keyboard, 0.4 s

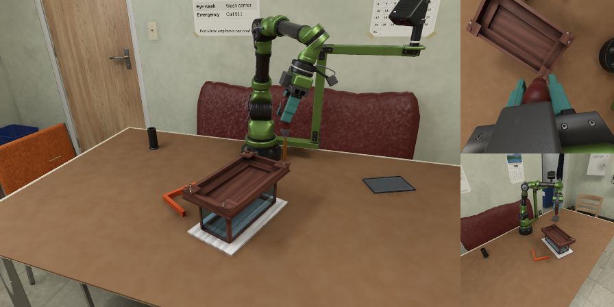R 146 308 885, -33 94 -3, -9 0 100, 39. Camera 625, -1 43 90, 100 3 0

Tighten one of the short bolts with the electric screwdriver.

> f10 x10
